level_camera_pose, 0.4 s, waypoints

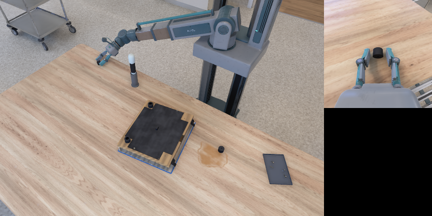R -421 1010 1278, -73 48 -50, -56 1 83, 42. Base. Camera 1032, -1 76 65, 100 2 0
R395753570427548450444501583042 B500500500

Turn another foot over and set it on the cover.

R394751569451581466444501583042
